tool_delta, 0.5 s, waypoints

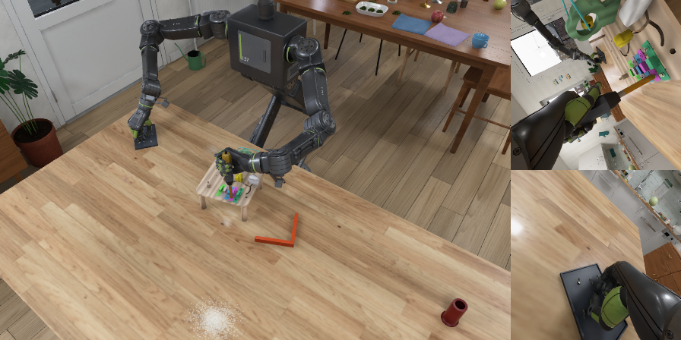R -502 1128 1309, 0 100 0, -60 0 -80, 0, tips 18 36 106, 18 58 108, 7 43 74, -10 40 66, -21 39 59. L -149 898 857, -87 30 -38, 38 -8 -92, 0, tips 65 -96 79, 21 -33 76, 5 -29 62, -11 -28 57, -27 -37 67. Base. Camera 1890, -1 71 70, 100 2 0

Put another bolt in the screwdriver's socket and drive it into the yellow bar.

R500500507500500501501t500500500i500501500m499500500r500500500l500500500 L502500500500499500500t499500501i500500496m500499498r500499498l500499498 B500500500
